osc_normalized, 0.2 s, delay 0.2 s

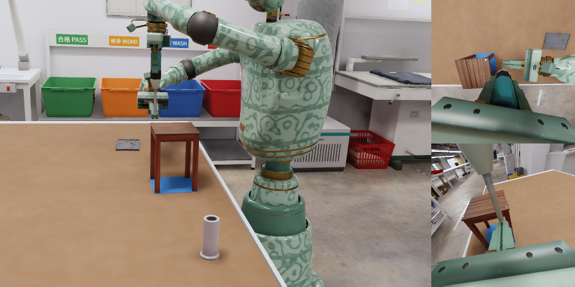R 478 13 209, 1 94 -35, 100 0 1, 2. L 476 25 372, 0 0 -100, -25 -97 0, 34. Base. Camera 620 1620 588, -21 -94 -28, -98 21 5

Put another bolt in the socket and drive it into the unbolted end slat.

[0.000, 0.000, 0.000, 0.000, 0.000, 0.000, 0.99, 0.002, 0.000, 0.000, 0.000, 0.001, 0.038, 1.00, 0.000, 0.000, 0.000]
